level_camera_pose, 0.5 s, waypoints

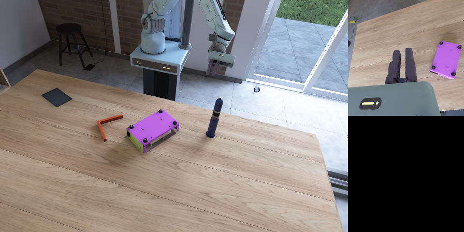R 171 447 733, -31 38 -87, -94 0 34, 11. Base. Camera 825, 5 69 73, 100 -7 0
R543612433469538413406500534011 B500500500

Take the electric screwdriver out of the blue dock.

R549614436468576444413500550044
